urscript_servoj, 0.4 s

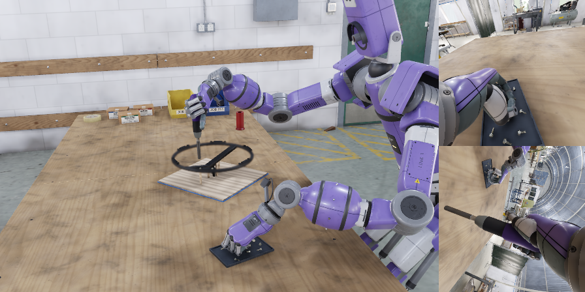R joints 89 32 -28 82 81 -58 -103, 715 -132 292, 91 17 -38, -19 98 -2, 0, tips 65 96 79, 21 40 86, 5 32 76, -11 26 62. L joints 55 39 -28 96 28 -60 63, 606 227 0, 18 -38 -91, -91 -42 0, 0, tips 18 -39 106, 20 -51 108, 6 -44 64, -10 -42 57. Torso joints 361. Base. Camera 765 1236 646, -12 -94 -32, -99 14 -4
servoj([1.5597, 0.5521, -0.4953, 1.4344, 1.4102, -1.0046, -1.7963]) # right
rq_move(255) # right
set_thumb([0.065, 0.096, 0.079]) # right
set_index([0.021, 0.040, 0.086]) # right
set_middle([0.005, 0.032, 0.076]) # right
set_ring([-0.011, 0.026, 0.062]) # right
servoj([0.9641, 0.6759, -0.4905, 1.6769, 0.4817, -1.0386, 1.0978]) # left
rq_move(255) # left
set_thumb([0.018, -0.039, 0.106]) # left
set_index([0.020, -0.051, 0.108]) # left
set_middle([0.006, -0.044, 0.064]) # left
set_ring([-0.010, -0.042, 0.057]) # left
set_torso([0.361])
set_base([0.000, 0.000, 0.0000])

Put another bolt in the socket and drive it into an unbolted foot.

servoj([1.5635, 0.5526, -0.4967, 1.4336, 1.4103, -1.0095, -1.7912]) # right
set_thumb([0.064, 0.096, 0.080]) # right
set_index([0.021, 0.039, 0.079]) # right
set_middle([0.005, 0.035, 0.067]) # right
set_ring([-0.011, 0.031, 0.056]) # right
servoj([0.9773, 0.6861, -0.4823, 1.6994, 0.4973, -1.0672, 1.0979]) # left
set_thumb([0.019, -0.051, 0.100]) # left
set_index([0.021, -0.040, 0.100]) # left
set_middle([0.006, -0.045, 0.063]) # left
set_ring([-0.010, -0.043, 0.056]) # left
set_base([0.000, 0.000, 0.0002])
